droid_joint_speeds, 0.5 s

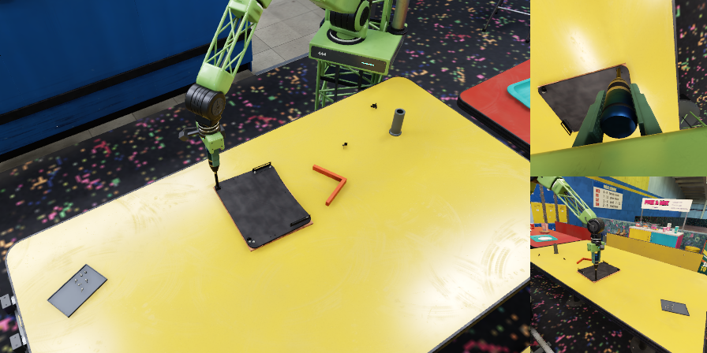R joints 9 50 81 -1 48 29, 986 -151 914, 1 -1 -100, -61 -79 0, 36. Torso joints 630. Base. Camera 1854 472 1971, -61 -31 -73, -42 91 -3

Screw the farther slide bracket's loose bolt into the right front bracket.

[0.00, 0.01, 0.00, 0.00, -0.01, 0.00, 1.00, 0.000, 0.000, 0.000, 0.000]
